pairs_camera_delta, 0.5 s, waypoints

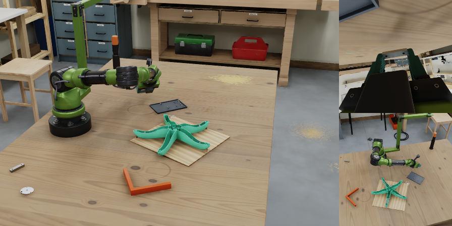R -118 -113 1976, -22 25 94, -96 13 -25, 51. Camera 809, -1 -90 -44

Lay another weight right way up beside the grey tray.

position x=+41 y=+30 z=-8 rotation rx=+10.8 ry=-0.2 rz=+3.1 grip=-6
